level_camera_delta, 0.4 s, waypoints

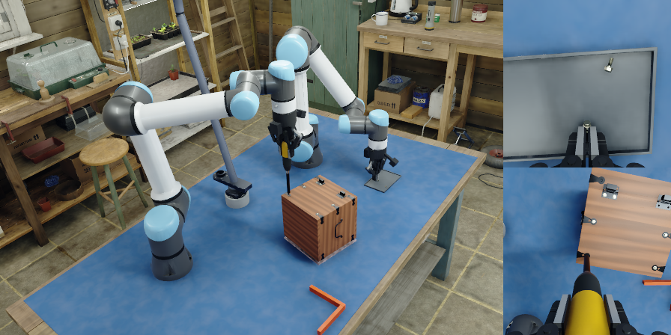R 37 794 1327, -1 100 0, 72 0 -69, 29. L 418 1155 1657, 0 100 0, -73 0 -69, 2. Camera 1183, -5 54 84, 100 10 0

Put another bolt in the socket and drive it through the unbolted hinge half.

R501502500500500500490 L499501501500500500498
